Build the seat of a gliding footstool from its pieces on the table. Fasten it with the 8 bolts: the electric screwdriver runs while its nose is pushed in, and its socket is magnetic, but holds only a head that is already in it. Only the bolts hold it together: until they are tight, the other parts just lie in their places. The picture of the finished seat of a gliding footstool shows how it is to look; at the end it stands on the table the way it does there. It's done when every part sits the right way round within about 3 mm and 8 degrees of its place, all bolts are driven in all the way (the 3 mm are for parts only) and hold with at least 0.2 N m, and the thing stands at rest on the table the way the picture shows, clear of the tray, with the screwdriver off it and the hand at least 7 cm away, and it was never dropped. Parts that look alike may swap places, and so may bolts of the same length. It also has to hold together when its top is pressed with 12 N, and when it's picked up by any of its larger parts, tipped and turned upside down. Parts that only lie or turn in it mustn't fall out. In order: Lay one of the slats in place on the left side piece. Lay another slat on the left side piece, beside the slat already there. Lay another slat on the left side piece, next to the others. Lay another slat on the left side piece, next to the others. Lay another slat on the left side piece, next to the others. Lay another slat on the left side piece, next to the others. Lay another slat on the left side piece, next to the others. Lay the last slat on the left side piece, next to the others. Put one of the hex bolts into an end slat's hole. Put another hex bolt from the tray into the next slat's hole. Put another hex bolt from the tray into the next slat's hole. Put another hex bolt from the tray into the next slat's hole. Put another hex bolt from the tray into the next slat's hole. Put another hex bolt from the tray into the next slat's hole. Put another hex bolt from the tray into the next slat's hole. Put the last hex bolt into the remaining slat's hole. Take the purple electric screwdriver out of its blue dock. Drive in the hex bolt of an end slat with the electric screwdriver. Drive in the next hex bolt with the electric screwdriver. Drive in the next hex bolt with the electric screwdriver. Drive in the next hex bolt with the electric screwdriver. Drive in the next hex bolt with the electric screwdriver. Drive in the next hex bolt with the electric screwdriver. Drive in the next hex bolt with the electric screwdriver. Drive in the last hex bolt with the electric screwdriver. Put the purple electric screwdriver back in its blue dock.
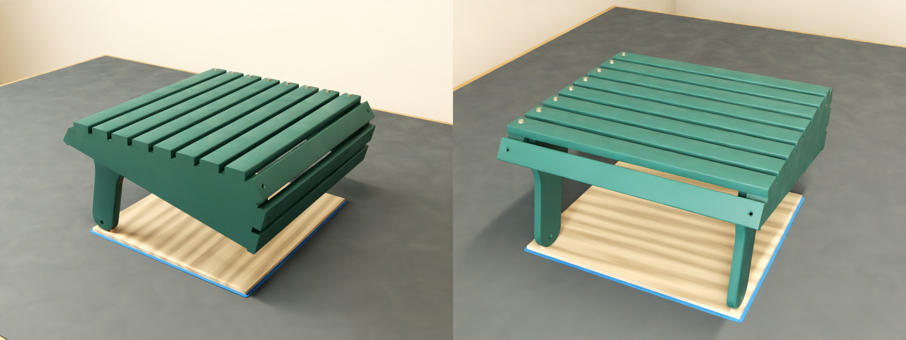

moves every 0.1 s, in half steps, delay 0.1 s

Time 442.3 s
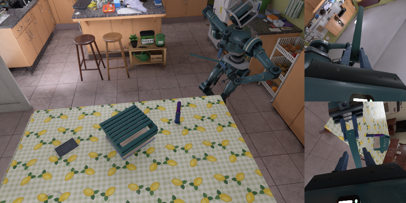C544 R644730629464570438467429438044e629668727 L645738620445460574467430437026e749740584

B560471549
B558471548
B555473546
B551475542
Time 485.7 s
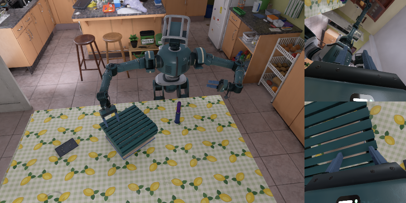C544 R427769478523592467419499442080e418719574 L600729540402492518500407464046e677735602

B500466500
B500465500
B500464499
B500463499
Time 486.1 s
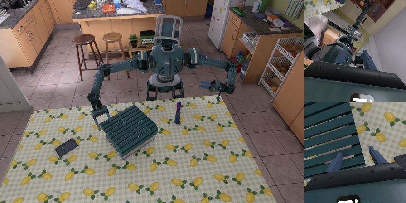C544 R412769477523592467419499442080e404719572 L586729538402492519500407464046e662735600

B500461500
B500461500
B500461499
B500461499
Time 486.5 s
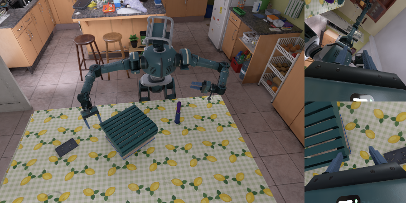C544 R395769476522592467419499442080e387719571 L569729536402492519500407464046e645735598

B500461500
B500461500
B500461499
B500462499
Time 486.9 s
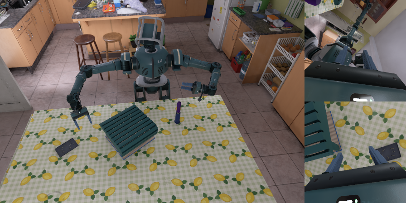C544 R378769474522592467419499442080e370719570 L551729535402492519500407464046e628735596

B500463499
B500464500
B500465500
B500466500
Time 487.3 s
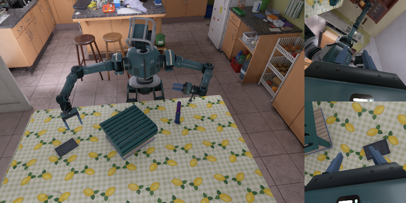C544 R361769473522592467418499442080e353719568 L535729533402492519500407464046e612735594

B500468499
B500470499
B500472499
B500474500
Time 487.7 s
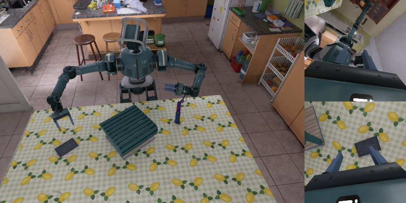C544 R347769472522592467418499442080e339719567 L520729531402492519500407464046e598735593

B500476500
B500478500
B500481500
B500484500
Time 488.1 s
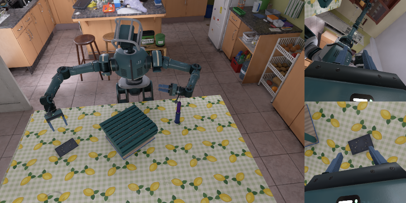C544 R336769471522592467418499442080e328719566 L510729530402492519500407464046e587735592

B500486500
B500489500
B500492499
B500494499
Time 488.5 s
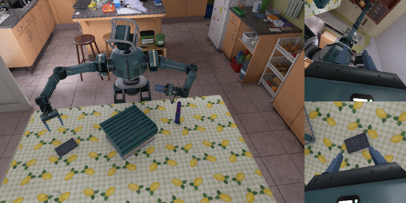C544 R330769470522592467418499442080e322719566 L503729530402492519500407464046e581735591

hold
hold
hold
hold
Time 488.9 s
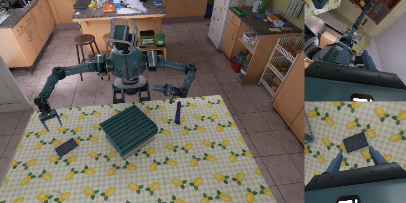C544 R328769470522592466418499442080e320719566 L502729530402492520500407464046e579735591

hold
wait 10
R500508500
R500526500
R500548498
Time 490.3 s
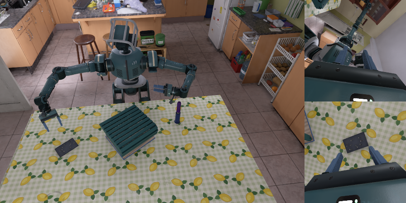C544 R328769470522592466418499442080e320720566 L502729530402492519500407464046e579735591

R503572497
R507588496500498500500
R510594494
R508586492
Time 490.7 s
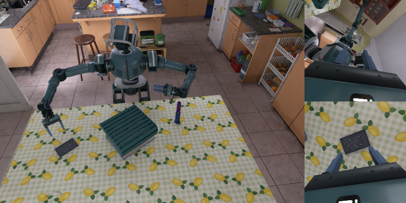C544 R329784470522592467419499442080e321723564 L502729530402492519500407464046e579735591

R503564495
R503538497
R500516498
hold
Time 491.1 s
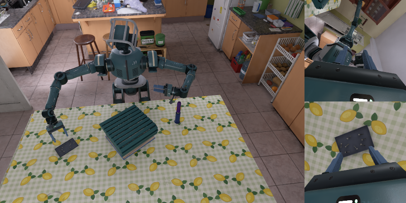C544 R330798468522592467419499442080e323728560 L502729530402492519500407464046e579735591

hold
hold
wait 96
R500500500500500500460
R502500500500508500460
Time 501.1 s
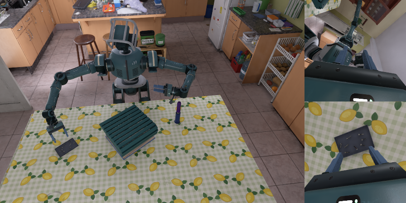C544 R330799468522592467419499442079e323728560 L502729530402492519500407464046e579735591

R506502499500520502460
R511504498497536503460
R515508499495550505464e493482515
R518508502493556504500 Le500500500
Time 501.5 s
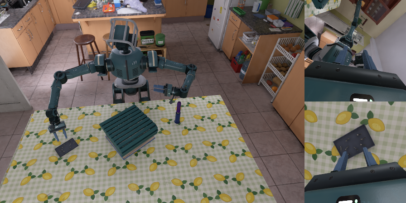C544 R331799468513591462409496459043e322727562 L502729530402492520500407464046e579735591

R522510503489558502500
R520510503486560499500
R521504499482560498500e500510500
R518508500480560497500 Le500500500
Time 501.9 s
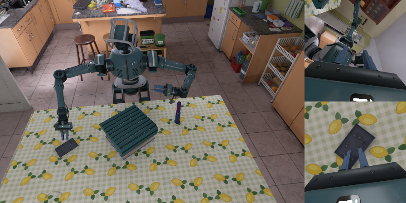C544 R336801469494588452400494502020e321726564 L502729530402492520500407464046e579735591

R516508500480556497500e507514487
R516512500482542498500 Le500494500
R515522499488526499500e509518486
R511524498494514499500
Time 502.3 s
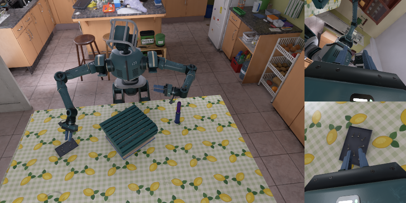C544 R339803469477581446407498537020e322728561 L502729530402492520500407464046e579736591

R503534503
R502522500
hold
hold
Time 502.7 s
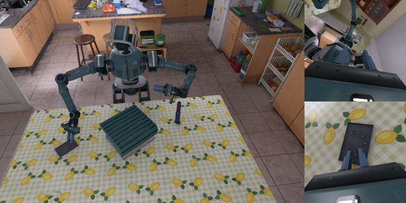C544 R340809469475580446409499541020e324731559 L502729530402492519500407464046e579735591

hold
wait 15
R500500500500500500493
R500504500
R500508498500504500500
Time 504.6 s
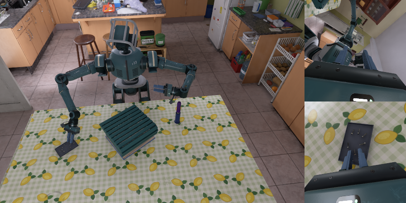C544 R340809469475580446409499541014e324731559 L502729530402492520500407464046e579735591

R501510496
R500512498
R500512500500502500500
R500510500
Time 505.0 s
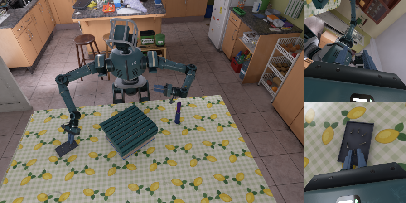C544 R340811469474580446410499543013e325732558 L502729530402492520500407464046e579735591

R502510500
R500508500
hold
hold
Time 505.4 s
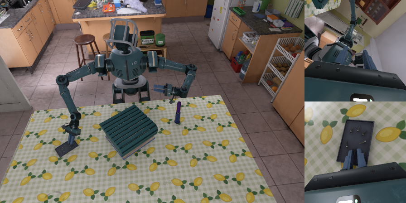C544 R340813469474580446410499543013e325733557 L502729530402492520500407464046e579735591

R500502500500500500487
R500500500
hold
hold
hold
